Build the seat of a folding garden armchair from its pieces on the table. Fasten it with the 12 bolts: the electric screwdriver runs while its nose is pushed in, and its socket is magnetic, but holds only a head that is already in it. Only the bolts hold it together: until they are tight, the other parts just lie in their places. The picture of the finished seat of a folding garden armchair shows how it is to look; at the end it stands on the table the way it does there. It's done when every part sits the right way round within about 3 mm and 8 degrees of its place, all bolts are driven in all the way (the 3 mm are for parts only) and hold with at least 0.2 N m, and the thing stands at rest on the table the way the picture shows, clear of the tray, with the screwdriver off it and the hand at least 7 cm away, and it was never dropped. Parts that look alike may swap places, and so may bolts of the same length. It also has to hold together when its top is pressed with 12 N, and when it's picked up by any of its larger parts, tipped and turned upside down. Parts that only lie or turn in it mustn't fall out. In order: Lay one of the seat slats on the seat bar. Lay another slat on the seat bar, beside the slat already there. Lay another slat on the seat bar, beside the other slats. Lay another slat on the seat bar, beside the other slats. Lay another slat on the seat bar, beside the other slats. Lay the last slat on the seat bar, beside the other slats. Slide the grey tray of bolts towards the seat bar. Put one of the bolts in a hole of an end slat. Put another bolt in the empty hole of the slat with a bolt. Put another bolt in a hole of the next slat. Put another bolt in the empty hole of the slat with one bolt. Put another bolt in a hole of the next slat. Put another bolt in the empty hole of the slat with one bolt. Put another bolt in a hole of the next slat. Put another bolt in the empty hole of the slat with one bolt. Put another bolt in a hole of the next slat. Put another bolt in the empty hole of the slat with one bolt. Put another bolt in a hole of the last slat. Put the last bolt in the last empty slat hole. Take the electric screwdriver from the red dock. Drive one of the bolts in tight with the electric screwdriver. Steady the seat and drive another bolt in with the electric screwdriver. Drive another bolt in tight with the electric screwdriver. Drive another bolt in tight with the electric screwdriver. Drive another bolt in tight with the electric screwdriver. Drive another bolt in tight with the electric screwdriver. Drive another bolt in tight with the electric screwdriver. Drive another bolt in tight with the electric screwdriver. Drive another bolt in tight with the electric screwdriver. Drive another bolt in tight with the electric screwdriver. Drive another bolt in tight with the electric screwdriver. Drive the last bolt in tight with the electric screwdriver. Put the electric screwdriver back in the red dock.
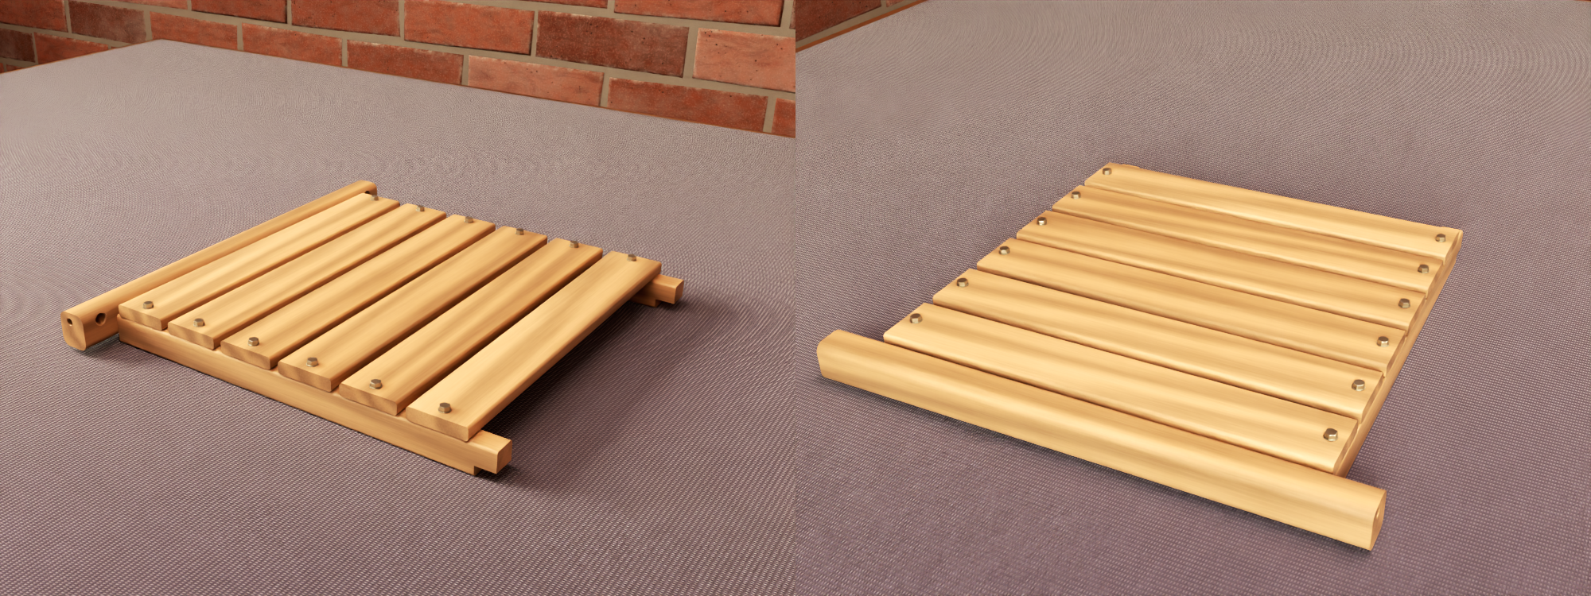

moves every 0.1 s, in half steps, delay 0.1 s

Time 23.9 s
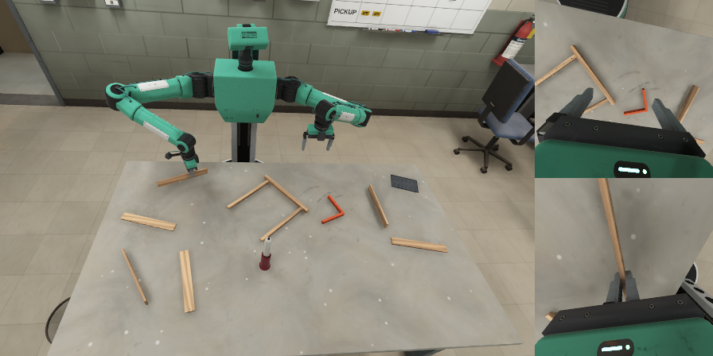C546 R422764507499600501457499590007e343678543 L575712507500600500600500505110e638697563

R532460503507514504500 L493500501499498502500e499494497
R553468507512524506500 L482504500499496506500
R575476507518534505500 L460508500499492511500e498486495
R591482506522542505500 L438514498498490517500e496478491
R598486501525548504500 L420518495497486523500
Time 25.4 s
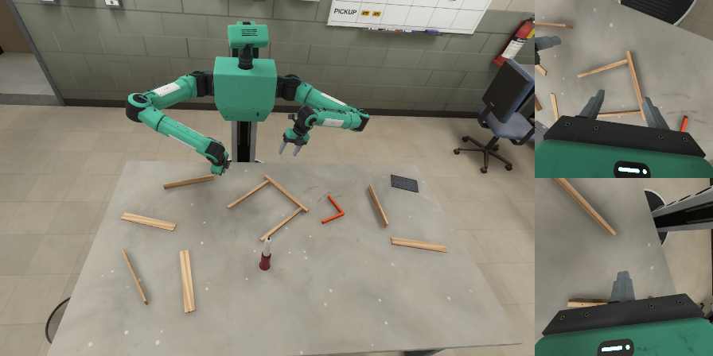C546 R464752502510592537526461588000e377673515 L541720505470595491592531525070e632699554

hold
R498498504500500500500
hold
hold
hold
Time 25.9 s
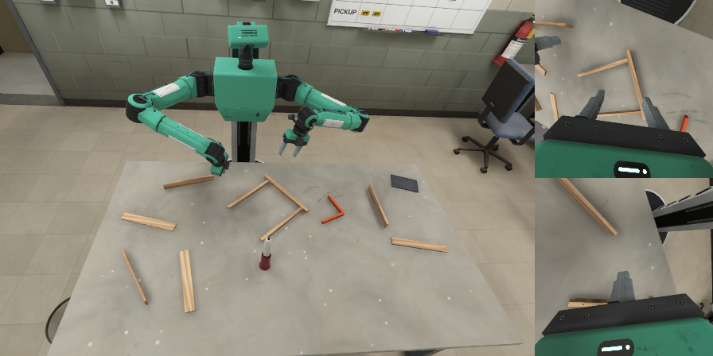C546 R464752502510592538526461588000e377673514 L541720504470595491592531525070e632699554

hold
hold
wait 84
R497498501500500500540
R491500500502496501500
R482504500503490499500
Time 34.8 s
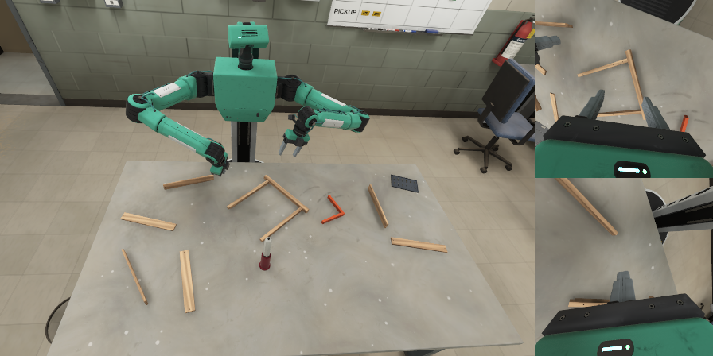C546 R464752501509592538525461588021e377673515 L541720504470595492592531525070e632699554

R467510499505478498500
R448514496511468496500
R432518492516456499500
R422520490518450500500
R424524491517450502500
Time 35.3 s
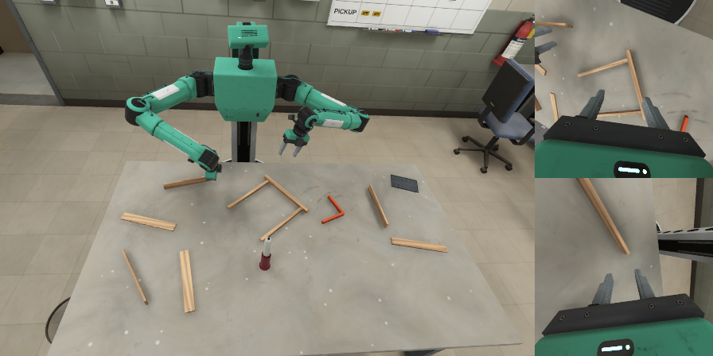C546 R449756499496587549496450587040e374679515 L541720504470595492592531525070e632699554

R431528490514454503500e508516493
R447528493511466501500
R464528495506478501500
R479524501504488502500
R493514501
